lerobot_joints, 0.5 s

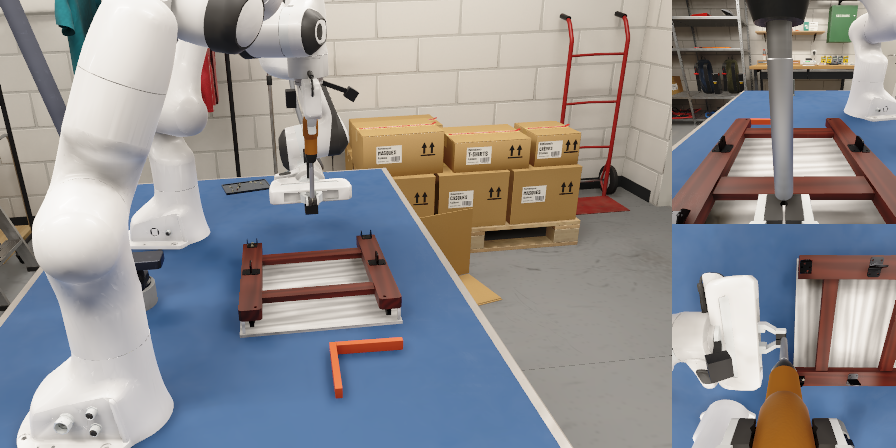R joints 10 24 54 100 -20 67 70, 404 169 320, 0 0 -100, 0 -100 0, 35. L joints -42 28 36 150 78 76 9, 400 178 139, 0 -100 0, -100 0 0, 2. Camera 319 -1138 618, 9 92 -38, 99 -11 -3
{"right_j1.pos": 9.8, "right_j2.pos": 23.6, "right_j3.pos": 54.4, "right_j4.pos": 99.9, "right_j5.pos": -20.5, "right_j6.pos": 67.3, "right_j7.pos": 69.9, "right_grip.pos": 44, "left_j1.pos": -42.5, "left_j2.pos": 27.5, "left_j3.pos": 36.0, "left_j4.pos": 150.4, "left_j5.pos": 78.2, "left_j6.pos": 75.8, "left_j7.pos": 9.5, "left_grip.pos": 2}

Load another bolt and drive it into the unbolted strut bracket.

{"right_j1.pos": 9.8, "right_j2.pos": 23.5, "right_j3.pos": 54.4, "right_j4.pos": 100.1, "right_j5.pos": -20.6, "right_j6.pos": 67.1, "right_j7.pos": 69.9, "right_grip.pos": 0, "left_j1.pos": -42.5, "left_j2.pos": 27.3, "left_j3.pos": 36.1, "left_j4.pos": 150.5, "left_j5.pos": 78.2, "left_j6.pos": 75.9, "left_j7.pos": 9.6, "left_grip.pos": 21}
